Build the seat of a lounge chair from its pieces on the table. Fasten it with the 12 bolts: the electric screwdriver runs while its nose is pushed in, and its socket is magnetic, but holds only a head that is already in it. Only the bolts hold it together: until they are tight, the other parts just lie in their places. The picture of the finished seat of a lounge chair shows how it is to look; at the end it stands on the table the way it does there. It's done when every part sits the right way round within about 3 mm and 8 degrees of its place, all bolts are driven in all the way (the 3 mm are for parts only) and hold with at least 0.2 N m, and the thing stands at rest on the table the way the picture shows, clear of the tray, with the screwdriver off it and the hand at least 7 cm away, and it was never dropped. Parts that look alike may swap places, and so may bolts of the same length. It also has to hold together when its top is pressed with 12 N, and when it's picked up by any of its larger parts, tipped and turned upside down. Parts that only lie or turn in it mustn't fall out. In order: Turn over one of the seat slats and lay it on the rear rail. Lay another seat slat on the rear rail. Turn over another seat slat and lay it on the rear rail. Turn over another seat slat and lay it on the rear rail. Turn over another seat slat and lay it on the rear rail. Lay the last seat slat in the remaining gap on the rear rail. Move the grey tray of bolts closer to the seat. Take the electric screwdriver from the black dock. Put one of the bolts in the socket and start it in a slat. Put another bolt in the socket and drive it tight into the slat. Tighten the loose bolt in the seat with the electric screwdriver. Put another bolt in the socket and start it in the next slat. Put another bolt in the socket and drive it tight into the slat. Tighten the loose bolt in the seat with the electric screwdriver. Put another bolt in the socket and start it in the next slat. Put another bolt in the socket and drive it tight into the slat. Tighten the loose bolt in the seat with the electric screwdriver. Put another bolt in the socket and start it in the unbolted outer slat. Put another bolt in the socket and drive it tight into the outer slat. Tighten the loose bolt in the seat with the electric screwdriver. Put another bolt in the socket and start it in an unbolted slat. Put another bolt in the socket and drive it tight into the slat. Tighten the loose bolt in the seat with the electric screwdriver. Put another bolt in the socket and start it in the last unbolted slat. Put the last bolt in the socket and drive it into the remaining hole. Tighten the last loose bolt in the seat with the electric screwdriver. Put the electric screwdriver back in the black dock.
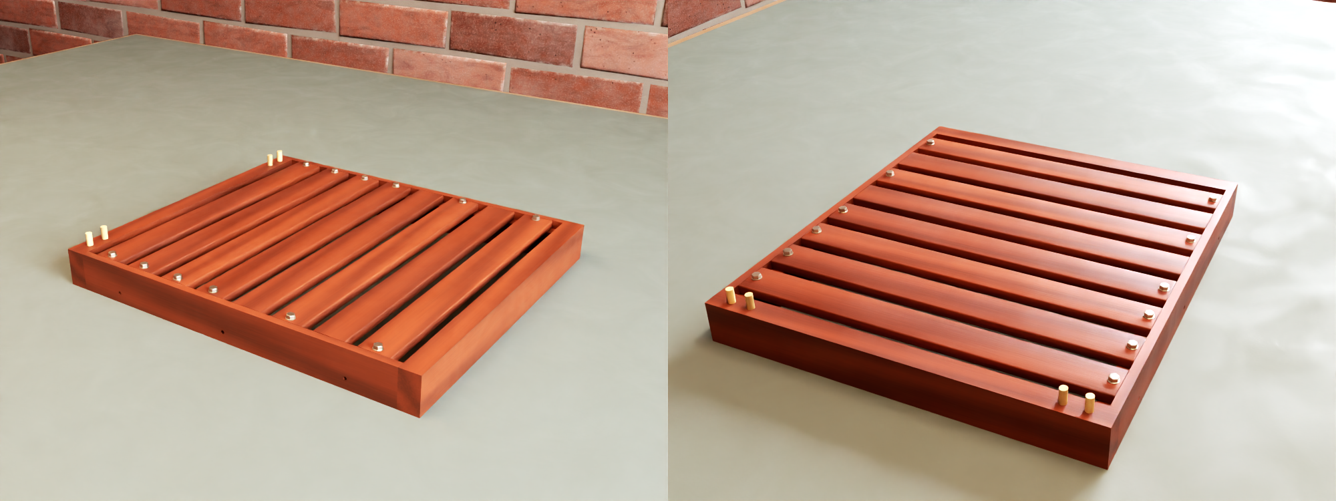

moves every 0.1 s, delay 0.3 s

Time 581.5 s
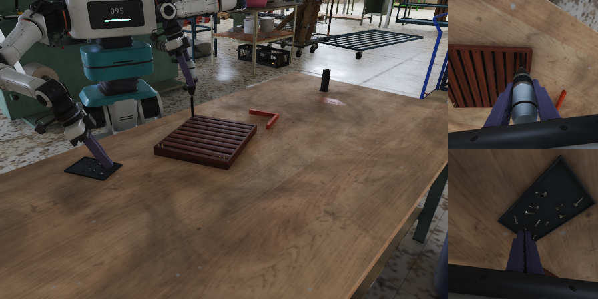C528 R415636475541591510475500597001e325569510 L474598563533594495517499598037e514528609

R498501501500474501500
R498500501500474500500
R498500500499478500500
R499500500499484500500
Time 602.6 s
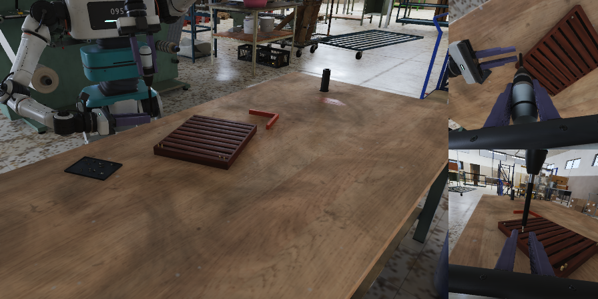C528 R436616523586514549550500413021e318598534 L442576523517594471586500550037e490508587

R485507473490500517500 L540502506
R485508472489500519500 L543504507
R484508471489499519500 L544506507500500499500e522507527
R484507470489499519500 L545505506
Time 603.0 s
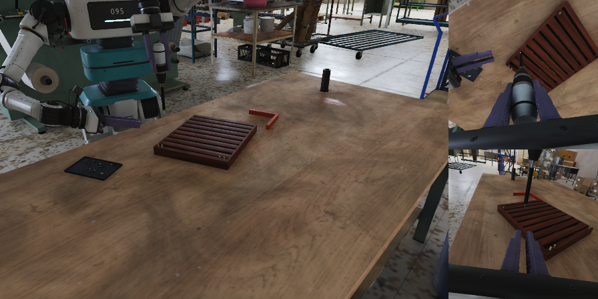C528 R430618513581535547550499413010e314591527 L454575525517594471586500550037e498509594

R484508470489500519500 L544504506
R484507470488500519500 L544505507
R483507470488500520500 L545505507
R483506470489500520500 L545505507
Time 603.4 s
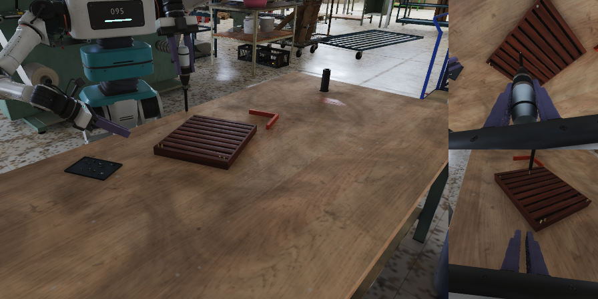C528 R424621502569560540551499414010e316580518 L471578528517594471587500550037e508513605

R483506469489499519500 L544505507
R482505469489499519500 L544505507e508507522
R482505470489500519500 L544504506
R482505470488500519500 L544504507
